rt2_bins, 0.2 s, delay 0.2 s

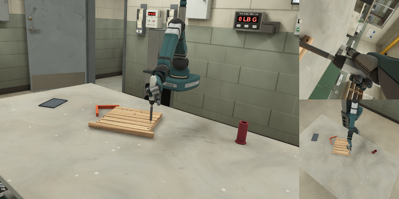R 295 -707 178, -28 -90 -34, 94 -33 11, 0, tips 65 96 79, 21 32 68, 4 34 60. Base. Camera 977 -1580 501, -57 77 -29, 79 60 6

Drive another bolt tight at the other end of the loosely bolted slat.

0 128 128 128 128 128 128 255 128 128 128 128 128 128 128 128 128 128 128 128
